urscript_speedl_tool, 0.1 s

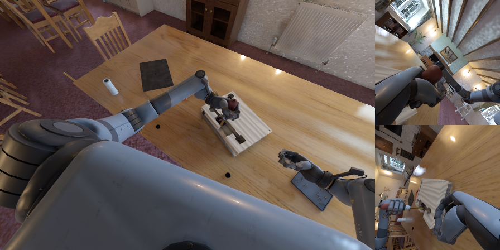R 381 528 127, -98 -1 20, 16 58 80, 0, tips 17 40 108, 24 50 109, 6 44 73, -13 40 64. L 181 436 247, 7 -2 -100, -100 2 -7, 0, tips 38 -58 105, 24 -36 71, 6 -35 70, -12 -32 65. Base. Head 21 62. Camera 649, 0 88 47, 100 0 0

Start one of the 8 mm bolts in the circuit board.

speedl(in_tool([0.000, 0.000, 0.000, 0.00, 0.00, 0.00]), a=5) # right
rq_move(255) # right
set_thumb([0.000, 0.000, 0.000]) # right
set_index([0.000, 0.000, 0.000]) # right
set_middle([0.000, 0.000, 0.000]) # right
set_ring([0.000, 0.000, 0.000]) # right
speedl(in_tool([0.000, 0.000, 0.000, 0.00, 0.00, 0.00]), a=5) # left
rq_move(255) # left
set_thumb([0.000, 0.000, 0.000]) # left
set_index([0.000, 0.000, 0.000]) # left
set_middle([0.000, 0.000, 0.000]) # left
set_ring([0.000, 0.000, 0.000]) # left
set_base([0.000, 0.000, 0.00])
set_head([0.00, 0.00])
